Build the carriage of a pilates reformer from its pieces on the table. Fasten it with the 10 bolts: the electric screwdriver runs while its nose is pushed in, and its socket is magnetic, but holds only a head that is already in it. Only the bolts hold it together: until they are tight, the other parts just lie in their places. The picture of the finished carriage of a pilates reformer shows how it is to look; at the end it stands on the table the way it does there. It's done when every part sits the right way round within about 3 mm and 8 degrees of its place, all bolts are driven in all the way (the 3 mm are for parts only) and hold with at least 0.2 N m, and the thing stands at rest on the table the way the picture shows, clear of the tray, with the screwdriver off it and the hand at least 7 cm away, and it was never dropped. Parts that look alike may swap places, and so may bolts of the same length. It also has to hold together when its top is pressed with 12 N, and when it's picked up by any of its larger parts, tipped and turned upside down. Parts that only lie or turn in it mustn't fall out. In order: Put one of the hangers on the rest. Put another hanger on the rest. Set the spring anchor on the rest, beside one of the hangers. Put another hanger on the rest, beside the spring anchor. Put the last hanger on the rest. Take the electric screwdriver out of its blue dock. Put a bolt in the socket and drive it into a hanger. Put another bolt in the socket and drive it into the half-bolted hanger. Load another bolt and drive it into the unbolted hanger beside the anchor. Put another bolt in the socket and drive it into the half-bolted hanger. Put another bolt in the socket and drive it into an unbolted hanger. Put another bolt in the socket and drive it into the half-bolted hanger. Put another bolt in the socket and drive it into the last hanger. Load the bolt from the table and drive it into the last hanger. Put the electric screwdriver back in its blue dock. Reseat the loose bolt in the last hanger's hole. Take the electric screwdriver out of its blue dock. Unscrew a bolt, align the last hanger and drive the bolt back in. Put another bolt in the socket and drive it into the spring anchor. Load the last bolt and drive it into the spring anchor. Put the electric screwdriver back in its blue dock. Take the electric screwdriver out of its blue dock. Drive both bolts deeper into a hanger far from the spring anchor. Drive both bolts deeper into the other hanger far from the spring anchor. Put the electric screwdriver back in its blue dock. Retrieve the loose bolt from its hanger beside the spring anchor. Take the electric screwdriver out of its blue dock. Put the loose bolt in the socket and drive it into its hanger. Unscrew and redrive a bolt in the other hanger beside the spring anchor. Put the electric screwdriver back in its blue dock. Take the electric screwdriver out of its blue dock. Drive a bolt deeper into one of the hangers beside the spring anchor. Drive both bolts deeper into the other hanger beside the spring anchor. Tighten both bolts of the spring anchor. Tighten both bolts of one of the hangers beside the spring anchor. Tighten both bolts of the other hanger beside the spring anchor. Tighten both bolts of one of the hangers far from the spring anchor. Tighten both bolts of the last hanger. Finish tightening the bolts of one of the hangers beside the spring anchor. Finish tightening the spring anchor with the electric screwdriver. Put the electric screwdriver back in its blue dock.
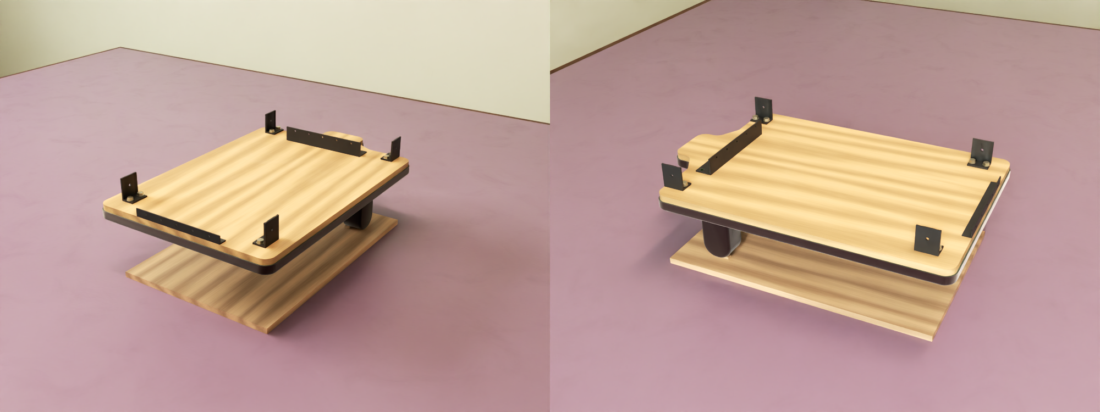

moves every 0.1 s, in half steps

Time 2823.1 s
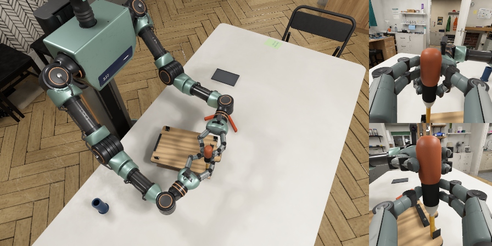C556 R512723357566500575575500434023t500480644i512520646m488519646e414712364 L514711359465501406406500535027t500523645i512478646m488478645e474710465

R500498503 L500498503
R498494501 L500492503
R498490501 L500490503
R498490501 L500488503
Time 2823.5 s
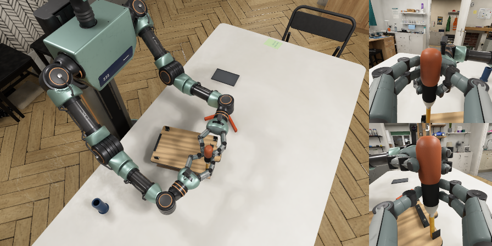C556 R512722357566500575575500434023t500480644i512520646m488519646e413712364 L514710359464501407407499536028t500523645i512478646m488478645e474710465

R498490504
hold
hold
hold
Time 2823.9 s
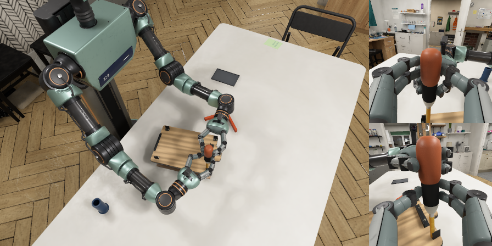C556 R512721357566500575575500434023t500480644i512520646m488519646e413713364 L514710359464501407407500536027t500523645i512478646m488478645e474710465

hold
hold
hold
hold
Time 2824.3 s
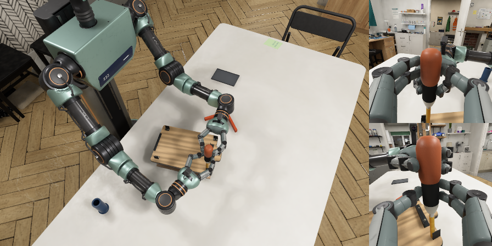C556 R512721357566500575575500434023t500480644i512520646m488519646e413712364 L514710359464501407407500536027t500523645i512478646m488478645e474710465

hold
Rt500519492i500483494m500483494
Rt500503499i500497499m500497499 L500496503
R498498501t500499500i500501500m500501500
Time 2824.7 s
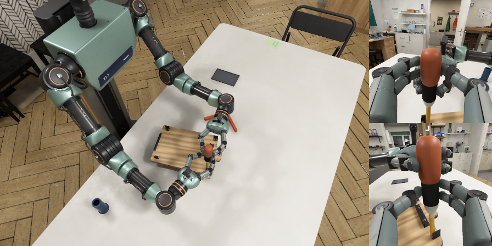C556 R512721357566500575575500434025t500479645i512521647m488520647e413712364 L514709359464501407407500536027t500523645i512478646m488478645e474710465

Rt500498500i500502500m500502500
Rt500497500i500503500m500503500
Rt500494500i500506500m500507500
Rt500492501i500508500m500508500
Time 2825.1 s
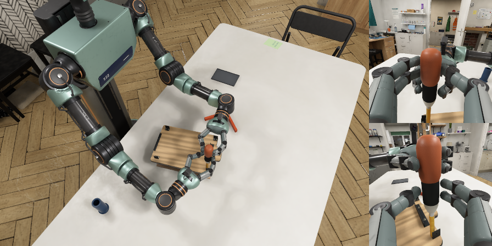C556 R512721357566500575575500434034t500474645i512525647m488525647e413712364 L514709359464501407407500536027t500523645i512478646m488478645e474710465

Ri500506500
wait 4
L497496502
R498496504 L497494502
R498494504
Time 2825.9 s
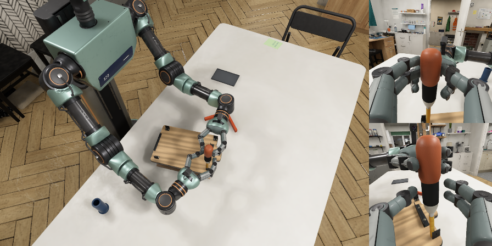C556 R512721357566500575575500434044t500469646i512530647m488530647e413712364 L514709359464501407407500536027t500522645i512478646m488478646e474710465

L498492504
R498494501
L498490504
R497492502 L498488504
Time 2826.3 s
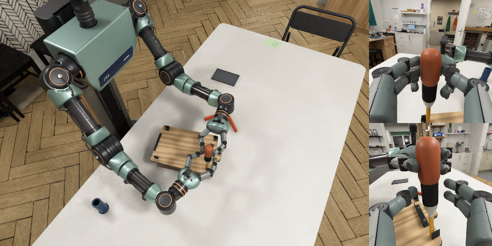C556 R513721357566500575575500434044t500469646i512530647m488530647e413712364 L514709359464501407407499536027t500522645i512478646m488478646e474711465

R496492505 L498488504
R496492505 L497488502
R498492504 L497488502
R497492502 L498488504
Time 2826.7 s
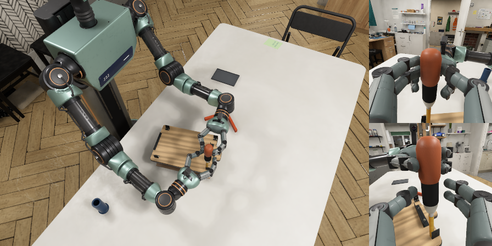C556 R512720357566500575575500434044t500469646i512530647m488530647e413713364 L514708359464501407407499536027t500522645i512478646m488478646e474710465

R497490502 L498488504
R496492505 L498490504
hold
L498492504m500524491
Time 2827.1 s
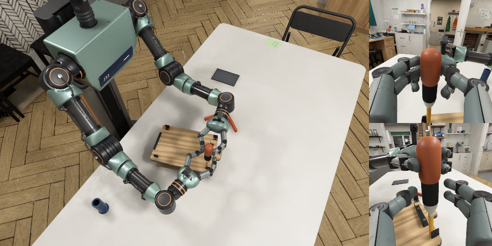C556 R512719357566500575575500434044t500469646i512530647m488530647e412713364 L514707359464501407407499536027t500522645i512478646m488478646e474710465

hold
hold
hold
L498496504
R498500504 L498500504
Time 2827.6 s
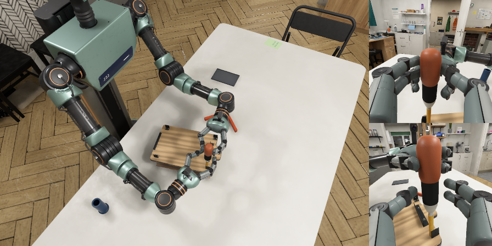C556 R512719357566500575575500434044t500469646i512530647m488530647e412713364 L514707359464501407407499536028t500522645i512478646m488478646e474710465

R498502504 L497502502
R498504504 L497502502
R500504503 L497502502
R498504501 L498502504m500525490
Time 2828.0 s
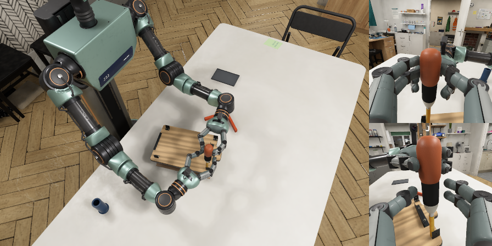C556 R512720357566500575575500434044t500469646i512530647m488530647e413713364 L514708359464501407407499536027t500522645i512478646m488478646e474711465

R498504501500496500500 L498504504499496498500
R498504501500490500500 L496504505500490500500
R500500503500490500500 L495502504500488500500
hold
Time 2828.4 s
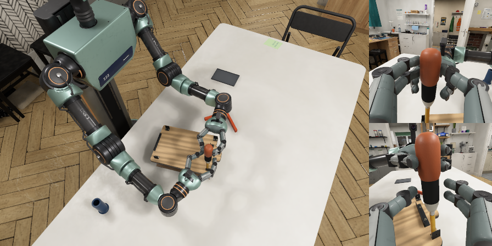C556 R512721357562500578578500438044t500469646i512530647m488530647e417708363 L514709359469501405405500531027t500522645i512478646m488477646e471713466

R498496504498498501500
hold
L498500501
R498496501
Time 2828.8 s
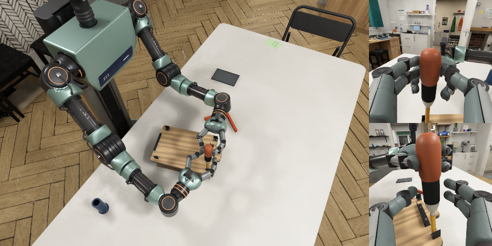C556 R512721357562500579579500438044t500469646i512530647m488530647e417708363 L514709359470501405405500530027t500522645i512477646m488477646e470714466

L498498501
R497494502 L498496504
R498494504
R498494504 L498494504
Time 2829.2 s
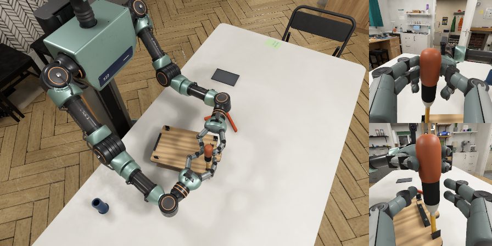C556 R512721357562501579579500438044t500469646i512530647m488530647e417708363 L514709359470501405405500530027t500522645i512478646m488477646e470714466

R497492502
R497492502 L500492503
R497492502499502498500 L500490503500502500500
R498492504500504500500 L500488503500506500500
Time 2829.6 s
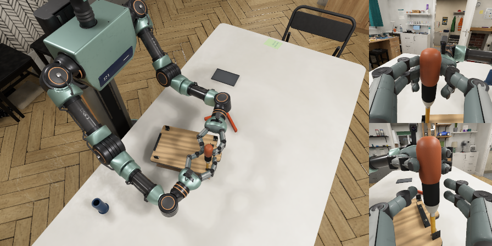C556 R512720357562501579579500438044t500469646i512530647m488530647e416709363 L514708359470501405405500530027t500522645i512477646m488477646e470713466

R498492504500508500500 L500488503500508500500
R498490504500508500500 L501488504500508500500
R496492505500506500500 L499492506500506500500
hold
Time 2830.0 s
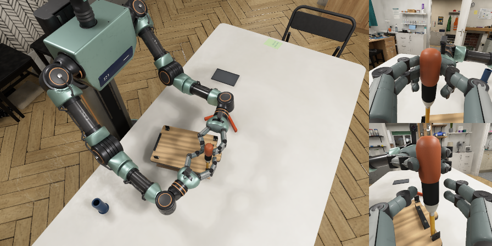C556 R512719357566501576576500434044t500469646i512530647m488530647e413712364 L514707359465502406406500535027t500522645i512477646m488477646e474711465

R498496504
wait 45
Lm500526489
hold
hold
hold
hold
hold
hold
R500498503 L500496503t500468484
R506498501499502498500 L506498501
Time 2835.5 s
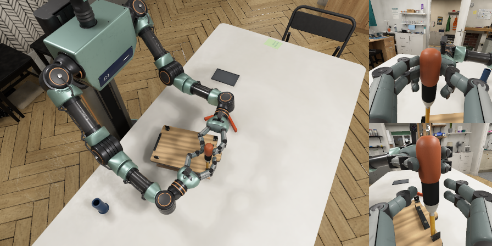C556 R512719357566501575575500434044t500469646i512530647m488530647e413712364 L514707359464501407407500536027t500522645i512478646m488478646e474711465

R510498500 L510500500
R513500500 L512500499
R510502500 L512500499
R506500501 Li500528488
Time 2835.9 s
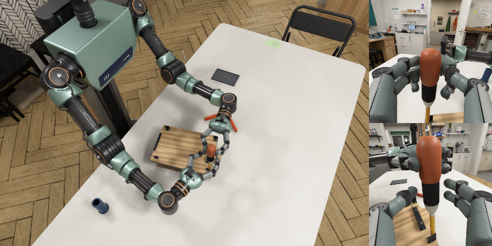C556 R515719356566500575575499434044t500469646i512530647m488530647e415710364 L517708358464501407407499536027t500522645i512478646m488478646e477708465

R501498502 L498498501
R498500504 L497500502
R495502504 L497502502
R495504504 L498502504
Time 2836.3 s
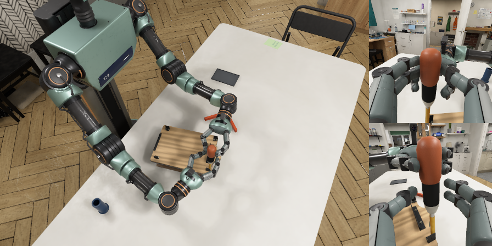C556 R515720356566500575575499434044t500469646i512530647m488530647e416710364 L517709358464501407407500536027t500522645i512478646m488478646e477708465

R497504502t500505500i500495500m500495500 L498502504
R498502504
R498500504t500505500i500495500m500495500 L498502504
Rt500505500i500495500m500495500
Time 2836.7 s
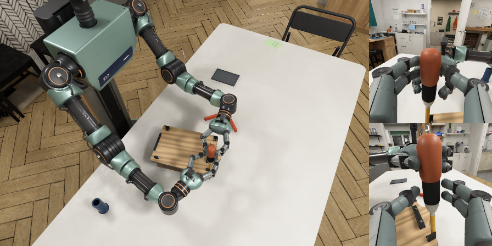C556 R515721356566500575575499434034t500474646i512525647m488525647e416710364 L517709358464501407407500536027t500522645i512478646m488478646e477708465

Rt500505500i500495500m500495500
Rt500505500i500495500m500495500
Rt500505500i500499500m500494500
Rt500503500m500500499 L498502504500500500500
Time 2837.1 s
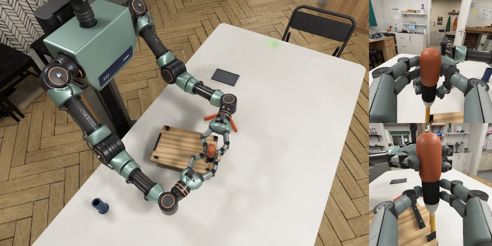C556 R515721356566500575575499434027t500479646i512523647m488522647e416710364 L517709358464501407407500536027t500522645i512478646m488478646e477708465

Rt500513495i500489496m500489496
Rt500525488i500478492m500479492
Rt500533481i500472488m500472488
Rt500532482
hold
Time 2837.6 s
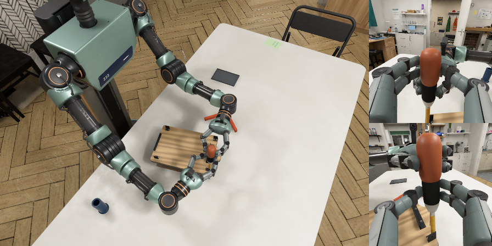C556 R515721356566500575575499434023t500481645i512521646m488521646e416710364 L517709358465501407407500535027t500522645i512478646m488478646e477708465

hold
hold
hold
hold
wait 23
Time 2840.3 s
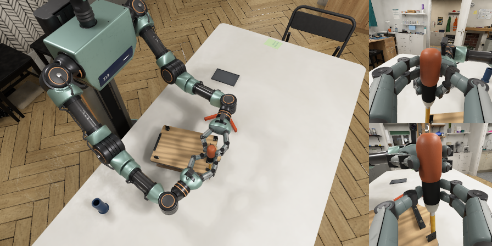C556 R515721356567500575575499433023t500481645i512521646m488521646e416710364 L517709358465501406406500535027t500522645i512478646m488478646e477708465

hold
hold
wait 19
R498498501 L498502504
R498502501 L500508503
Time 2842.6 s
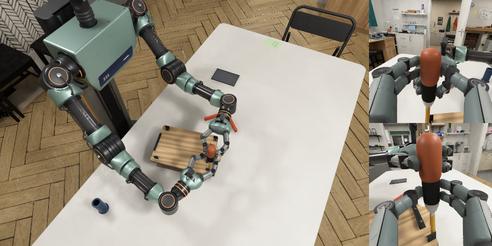C556 R515721356566500575575499434023t500481645i512521646m488521646e416710364 L517709358465501406406500535027t500522645i512478646m488478646e477708465

R498506501 L500512503
R497510502 L498514504
R497508502 L498514504
hold
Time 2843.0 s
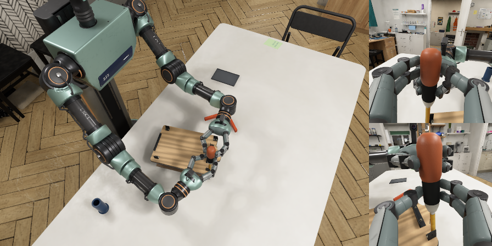C556 R515723356566500575575499434022t500482644i512521646m488521646e416709364 L517711358465501406406500535028t500523645i512478646m488478645e477708465

R498502501t500531483i500472488
Rt500530484m500472488 Li500527489m500524490
Li500526489m500524491
Rm500471487
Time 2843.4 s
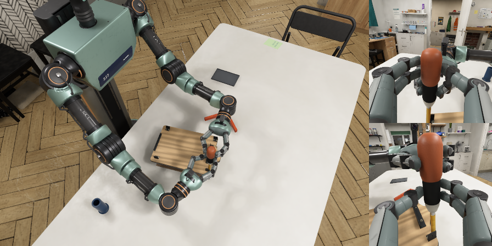C556 R515723356566500575575499434022t500482644i512522647m488521647e417709364 L517711358465501406406500535027t500523646i512479646m488479645e477708465

R500494500 L498500507
R498490501 L499494506
R498488501m500472488 L498492504
R498486501 L498490504
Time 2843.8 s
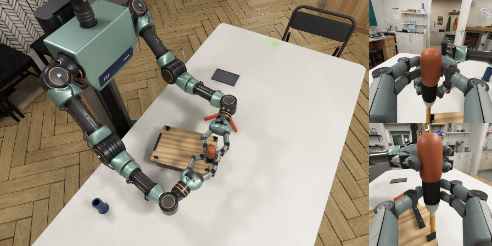C556 R515722356566501575575500434022t500482644i512521647m488521647e416710364 L517710358465501406406500535028t500523645i512478646m488478645e477708465

R498486501
L498494504
hold
L498496504
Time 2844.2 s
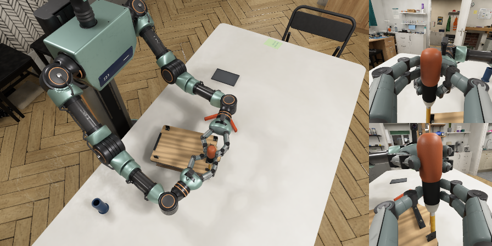C556 R515722356566501575575500434022t500482644i512521647m488521647e416710364 L517710358464501407407500536028t500523645i512478646m488478645e477708465

hold
hold
hold
hold
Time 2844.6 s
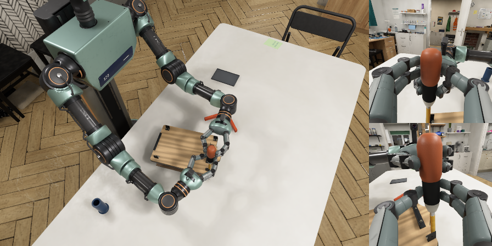C556 R515722356566501575575500434022t500482644i512521647m488521647e416710364 L517710358464501407407500536028t500523645i512478646m488478645e477708465

hold
Rt500526487i500476490m500476490
R500496500499496498500t500512496i500489497m500489497 L498498504500496500500
R500494500499490498500t500499500i500501500m500501500 L496498505500488500500
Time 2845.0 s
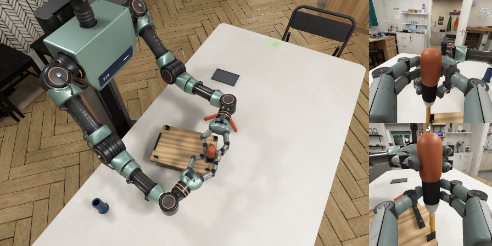C556 R515722356565500576576499435024t500480645i512521647m488521647e417709364 L517710358466501406406500534028t500523645i512478646m488478645e476708465

R500492500500490500500t500499500i500502500m500502500 L496496505t500467483
R500492503500494500500t500498500i500503500m500504500
Rt500498499i500504500m500504500 Li500527489
Rt500492500i500507500m500507500 L498494504
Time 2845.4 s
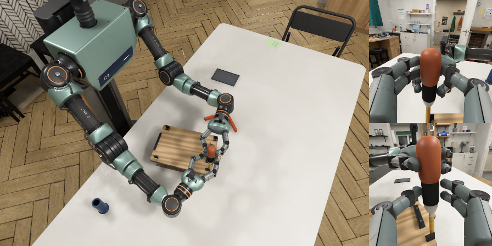C556 R515721356562500578578499438031t500476645i512525647m488525647e420704362 L517710358469501405405499531027t500522645i512478646m488478646e474711465

R496494505t500491500 L498492504499498498500
hold
R495494504t500497501 L497490502
R497492502
